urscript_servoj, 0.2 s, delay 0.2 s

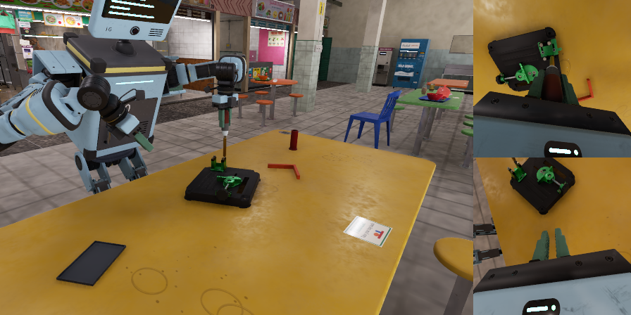R joints 86 53 -46 105 -81 82 -35, 512 -207 252, 10 60 -80, 98 -17 0, 14. L joints 130 47 -100 113 101 -88 65, 457 210 238, -1 0 -100, 0 100 0, 30. Torso joints 422. Base. Camera 1229 -688 529, -58 74 -35, 78 63 3
servoj([1.4945, 0.9202, -0.8086, 1.8266, -1.4152, 1.4334, -0.6022]) # right
rq_move(224) # right
servoj([2.2730, 0.8158, -1.7430, 1.9649, 1.7542, -1.5314, 1.1335]) # left
rq_move(186) # left
set_torso([0.422])
set_base([0.000, 0.000, 0.0000])

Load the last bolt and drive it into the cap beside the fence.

servoj([1.4960, 0.9186, -0.8090, 1.8247, -1.4156, 1.4346, -0.6023]) # right
servoj([2.2590, 0.8177, -1.7486, 1.9672, 1.7405, -1.5177, 1.1334]) # left
rq_move(253) # left
